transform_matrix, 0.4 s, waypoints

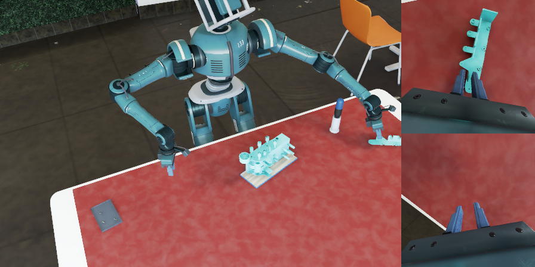R 409 -411 143, 0 0 -100, 89 -46 0, 27. L 523 622 35, 20 28 -94, 87 -49 3, 16. Base. Camera 1616 -639 1454, -71 22 -67, 36 93 -7
right matrix: 0.461 0.887 -0.003 0.409 0.887 -0.461 0.000 -0.411 -0.002 -0.003 -1.000 0.143; gripper: 0.027
left matrix: 0.454 0.869 0.199 0.523 0.822 -0.494 0.283 0.622 0.344 0.035 -0.938 0.035; gripper: 0.016
base: 0.000 0.000 0.000

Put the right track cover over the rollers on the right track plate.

right matrix: 0.461 0.887 -0.014 0.409 0.888 -0.461 -0.002 -0.411 -0.008 -0.012 -1.000 0.143
left matrix: 0.450 0.871 0.197 0.522 0.823 -0.490 0.289 0.623 0.348 0.032 -0.937 0.035; gripper: 0.000
